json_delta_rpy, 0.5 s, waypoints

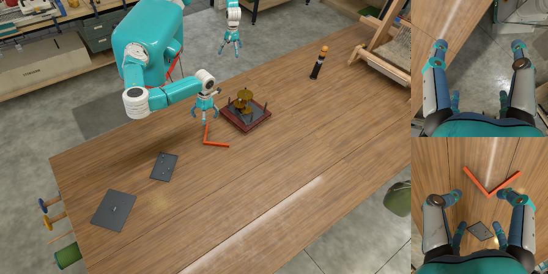R 394 -345 921, 0 0 -100, 20 -98 0, 81, tips 0 -47 123, 47 0 123, 0 47 123, -47 0 123. L 406 204 925, 0 0 -100, -74 -68 0, 126, tips 0 73 123, 73 0 123, 0 -73 123, -73 0 123. Base. Camera 609 -1166 1845, -15 60 -79, 97 25 0

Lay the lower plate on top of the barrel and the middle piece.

{"right": {"position": {"x": -57.6, "y": -105.6, "z": -20.7}, "rotation": {"roll": 0.1, "pitch": 0.1, "yaw": -3.2}, "grip": 0.25, "thumb": {"thumb_x": 0.0, "thumb_y": 22.2, "thumb_z": -4.4}, "index": {"index_x": -30.5, "index_y": 0.0, "index_z": -6.9}, "middle": {"middle_x": 0.0, "middle_y": -30.5, "middle_z": -7.1}, "ring": {"ring_x": 30.5, "ring_y": 0.0, "ring_z": -6.9}}, "left": {"position": {"x": 0.0, "y": -0.1, "z": 0.0}, "thumb": {"thumb_x": 0.0, "thumb_y": -0.1, "thumb_z": 0.1}, "index": {"index_x": -0.2, "index_y": 0.0, "index_z": 0.2}, "middle": {"middle_x": 0.0, "middle_y": 0.4, "middle_z": 0.1}, "ring": {"ring_x": 0.4, "ring_y": 0.0, "ring_z": 0.1}}}
